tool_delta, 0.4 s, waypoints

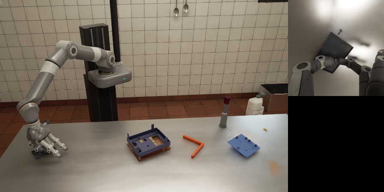R -571 874 1005, 10 100 -3, 95 -10 -29, 8, tips 0 -17 158, 30 123 159, 0 14 160, -30 125 157. Base. Camera 883, -1 47 88, 100 2 0

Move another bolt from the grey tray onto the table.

R500500501500500500492t500503500i500499501m500494499r500498502 B500500500
